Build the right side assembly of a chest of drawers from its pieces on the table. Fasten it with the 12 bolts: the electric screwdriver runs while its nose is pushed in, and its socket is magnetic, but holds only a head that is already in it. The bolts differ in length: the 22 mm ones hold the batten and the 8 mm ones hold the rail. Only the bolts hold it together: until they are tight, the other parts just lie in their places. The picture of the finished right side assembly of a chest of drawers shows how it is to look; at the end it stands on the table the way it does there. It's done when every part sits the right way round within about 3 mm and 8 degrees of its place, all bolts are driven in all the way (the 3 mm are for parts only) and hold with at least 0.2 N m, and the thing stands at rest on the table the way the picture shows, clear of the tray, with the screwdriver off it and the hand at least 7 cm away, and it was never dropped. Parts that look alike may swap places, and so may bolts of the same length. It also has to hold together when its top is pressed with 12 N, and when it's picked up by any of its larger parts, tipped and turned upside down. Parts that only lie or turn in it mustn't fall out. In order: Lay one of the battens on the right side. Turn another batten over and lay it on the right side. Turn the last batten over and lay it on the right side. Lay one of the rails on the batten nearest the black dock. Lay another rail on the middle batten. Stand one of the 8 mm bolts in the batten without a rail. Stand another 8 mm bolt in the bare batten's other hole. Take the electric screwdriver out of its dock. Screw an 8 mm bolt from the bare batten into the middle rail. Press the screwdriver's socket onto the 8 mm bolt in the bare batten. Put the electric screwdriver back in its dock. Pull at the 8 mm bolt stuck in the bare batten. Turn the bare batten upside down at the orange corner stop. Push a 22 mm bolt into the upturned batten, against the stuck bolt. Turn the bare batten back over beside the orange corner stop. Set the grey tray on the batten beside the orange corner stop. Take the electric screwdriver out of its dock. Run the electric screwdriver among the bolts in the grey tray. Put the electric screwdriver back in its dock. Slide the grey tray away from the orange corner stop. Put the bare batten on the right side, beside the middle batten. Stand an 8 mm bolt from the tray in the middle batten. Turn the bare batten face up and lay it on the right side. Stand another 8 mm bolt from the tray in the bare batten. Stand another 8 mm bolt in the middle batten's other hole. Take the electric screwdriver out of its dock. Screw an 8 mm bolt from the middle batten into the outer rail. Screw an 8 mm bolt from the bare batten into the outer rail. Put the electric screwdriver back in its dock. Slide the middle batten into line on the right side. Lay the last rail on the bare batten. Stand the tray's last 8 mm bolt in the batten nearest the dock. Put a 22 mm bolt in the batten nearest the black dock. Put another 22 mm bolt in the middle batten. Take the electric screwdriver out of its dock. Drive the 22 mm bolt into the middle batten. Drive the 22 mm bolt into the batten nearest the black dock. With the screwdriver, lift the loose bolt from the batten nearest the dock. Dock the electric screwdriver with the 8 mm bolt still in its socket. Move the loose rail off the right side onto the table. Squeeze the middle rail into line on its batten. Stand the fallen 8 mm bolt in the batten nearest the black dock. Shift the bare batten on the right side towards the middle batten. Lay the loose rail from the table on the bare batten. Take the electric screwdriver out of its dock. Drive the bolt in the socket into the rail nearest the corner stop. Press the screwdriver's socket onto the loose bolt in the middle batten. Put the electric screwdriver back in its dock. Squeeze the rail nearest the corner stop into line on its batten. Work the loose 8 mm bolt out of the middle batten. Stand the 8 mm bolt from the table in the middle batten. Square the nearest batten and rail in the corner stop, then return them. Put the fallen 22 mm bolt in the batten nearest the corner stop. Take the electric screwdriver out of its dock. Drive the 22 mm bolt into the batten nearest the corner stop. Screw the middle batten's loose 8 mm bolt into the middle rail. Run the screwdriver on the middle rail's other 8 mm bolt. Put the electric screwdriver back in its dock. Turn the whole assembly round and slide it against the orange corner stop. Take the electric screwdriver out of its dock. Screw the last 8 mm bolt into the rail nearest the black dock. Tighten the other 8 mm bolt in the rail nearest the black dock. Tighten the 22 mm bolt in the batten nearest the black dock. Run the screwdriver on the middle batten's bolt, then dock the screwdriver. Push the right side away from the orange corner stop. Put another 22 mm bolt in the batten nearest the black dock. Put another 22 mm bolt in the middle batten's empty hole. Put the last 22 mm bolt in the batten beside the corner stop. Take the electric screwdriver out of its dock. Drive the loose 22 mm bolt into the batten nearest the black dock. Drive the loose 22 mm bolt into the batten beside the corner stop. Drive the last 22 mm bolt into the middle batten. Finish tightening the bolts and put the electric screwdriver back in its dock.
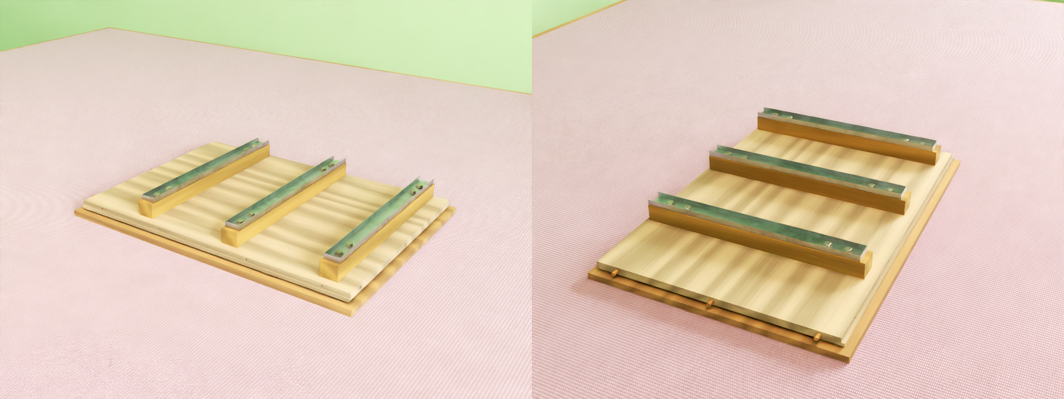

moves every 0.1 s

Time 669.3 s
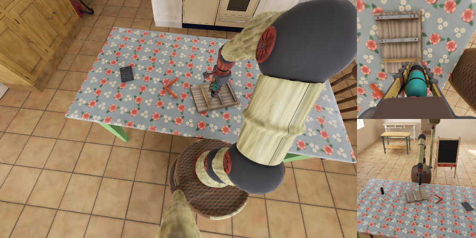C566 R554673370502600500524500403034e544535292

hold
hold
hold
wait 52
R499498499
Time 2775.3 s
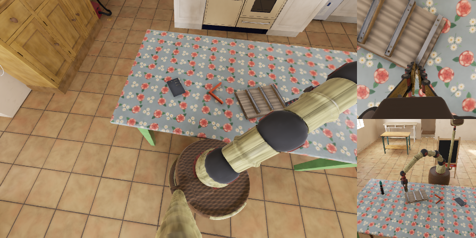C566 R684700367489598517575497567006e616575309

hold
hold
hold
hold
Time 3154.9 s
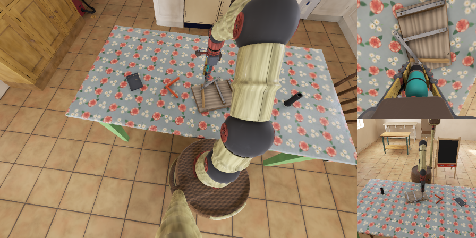C566 R546675404500600500504500400033e543544319

hold
hold
hold
hold
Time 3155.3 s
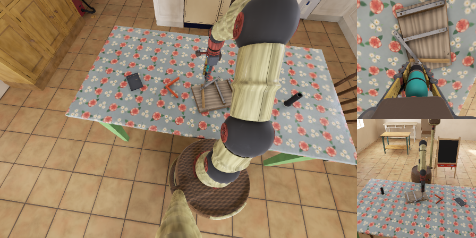C566 R546675404500600500504500400033e543544319

hold
hold
hold
hold
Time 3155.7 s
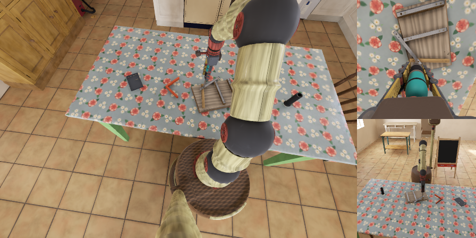C566 R546675404500600500504500400033e543544319

hold
hold
hold
hold
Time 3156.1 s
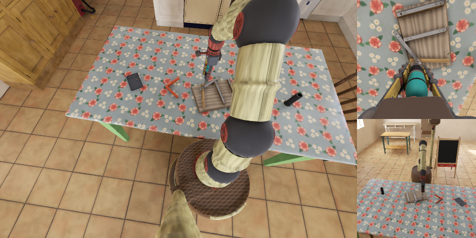C566 R546675404500600500504500400033e543544319

hold
hold
hold
hold
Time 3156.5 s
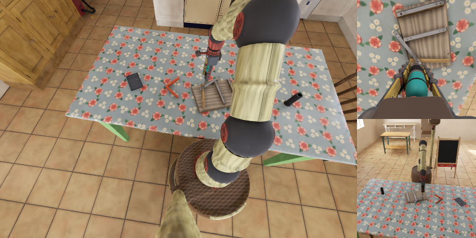C566 R546675404500600500504500400033e543544319

hold
hold
hold
hold
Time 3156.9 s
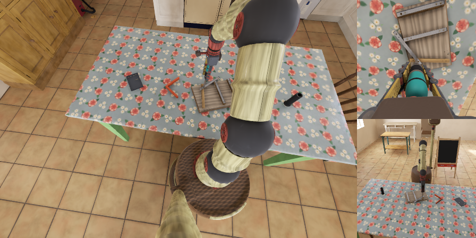C566 R546675404500600500504500400033e543544319

hold
hold
hold
hold
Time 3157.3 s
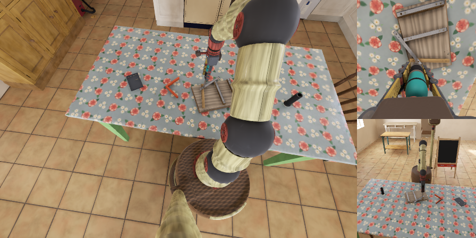C566 R546675404500600500504500400033e543544319

hold
hold
hold
hold
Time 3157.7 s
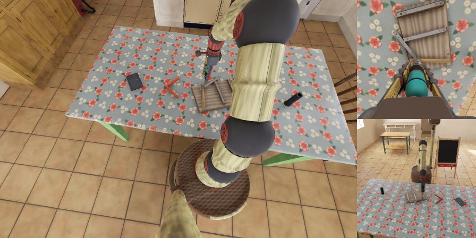C566 R546675404500600500504500400033e543544319

hold
hold
hold
hold
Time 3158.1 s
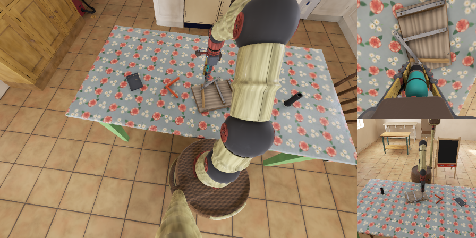C566 R546675404500600500504500400033e543544319

hold
hold
hold
hold
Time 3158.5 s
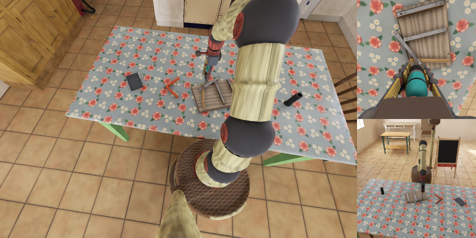C566 R546675404500600500504500400033e543544319

hold
hold
hold
hold
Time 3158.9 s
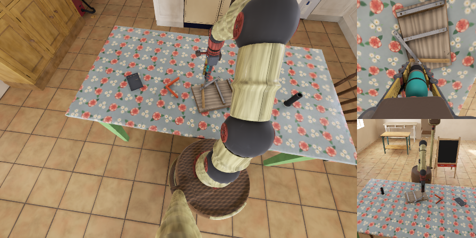C566 R546675404500600500504500400033e543544319

hold
hold
hold
hold
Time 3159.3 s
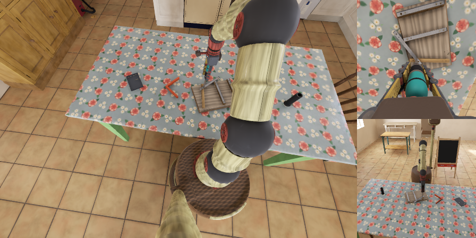C566 R546675404500600500504500400033e543544319

hold
hold
hold
hold
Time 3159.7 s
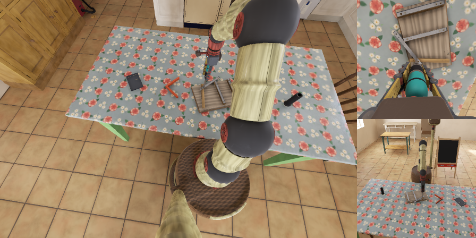C566 R546675404500600500504500400033e543545319

hold
hold
hold
hold
